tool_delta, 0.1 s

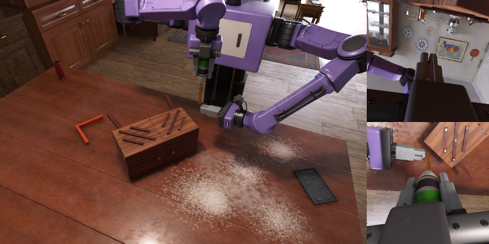R 75 403 662, 0 100 0, -99 0 12, 37. L 94 554 654, -87 14 47, -47 0 -88, 2. Base. Camera 785, 2 69 73, 100 -3 0

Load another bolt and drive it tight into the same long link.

R500500499500500500490 L499500508500500500498 B500500500
